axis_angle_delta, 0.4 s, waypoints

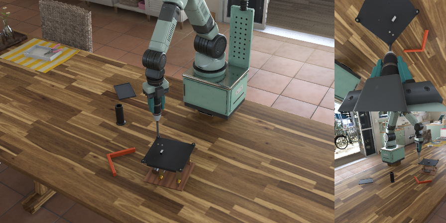R 430 -44 273, 0 -2 -100, 88 -48 1, 37. Camera 1577 808 1263, -67 -47 -58, -55 83 -4

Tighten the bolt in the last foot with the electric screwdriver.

position: -0.1 0.2 -0.4; rotation: 0.98 -0.18 0.03 1.4; gripper: 2.7
